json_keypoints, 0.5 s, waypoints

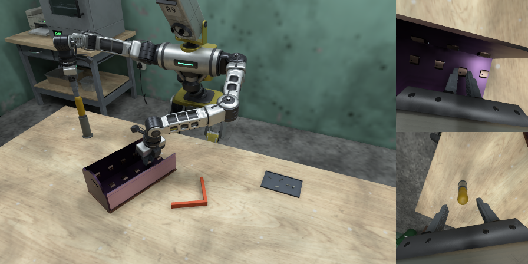R 387 -407 246, -1 0 -100, 76 65 -1, 66. L 495 -20 42, -13 -28 -95, -91 42 0, 18. Base. Camera 1281 473 824, -77 -27 -58, -33 94 1
{"right": {"points": [388.2, -406.3, 365.8, 354.6, -434.6, 246.2, 420.4, -379.0, 245.5]}, "left": {"points": [510.3, 14.2, 156.3, 477.3, -11.7, 42.3, 512.0, -27.8, 42.3]}, "base": [0.0, 0.0, 0.000]}

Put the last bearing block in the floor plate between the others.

{"left": {"points": [508.1, 9.9, 143.4, 483.4, -19.9, 29.4, 501.5, -28.3, 29.4]}, "base": [0.0, 0.1, 0.000]}
